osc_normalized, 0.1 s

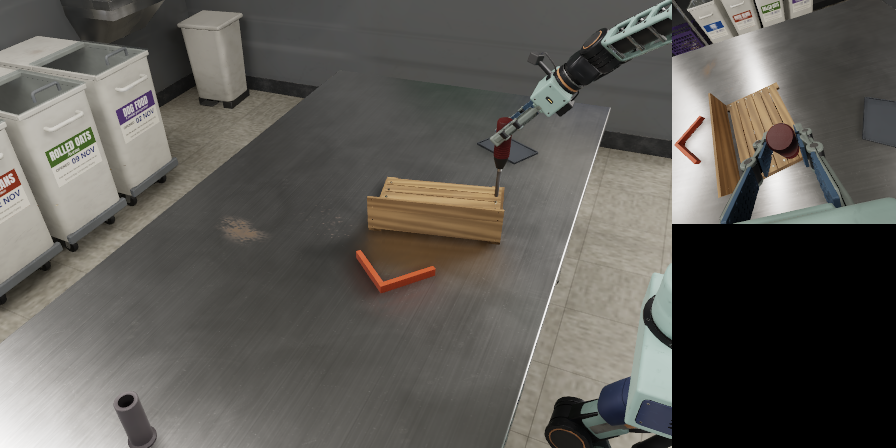R 451 -460 197, 64 1 -77, 1 -100 -1, 36. Base. Camera 194 787 859, 41 -69 -59, -88 -46 -6

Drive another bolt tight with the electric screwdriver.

[-0.004, -0.004, 0.006, 0.000, 0.000, 0.000, 1.00, 0.000, 0.000, 0.000]
